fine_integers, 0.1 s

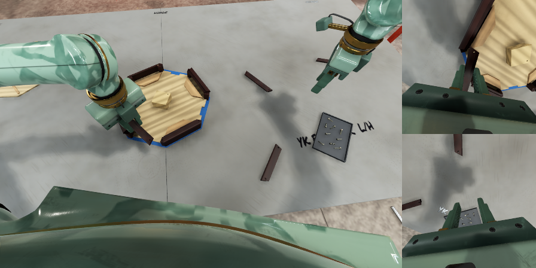R 559 -288 112, 0 0 -100, 90 -44 0, 40. L 364 221 87, 0 0 -100, 82 -57 0, 21. Base. Camera 171 8 489, 43 6 -90, 14 -99 0
55858,-28808,11160,-26697,-16553,-66,3987,36437,22133,8737,-27785,-14636,10,2063,0,0,0

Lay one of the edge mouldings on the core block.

55860,-28826,11152,-26697,-16551,-67,3987,36289,22106,8640,-27357,-15417,19,1807,2,-23,-5
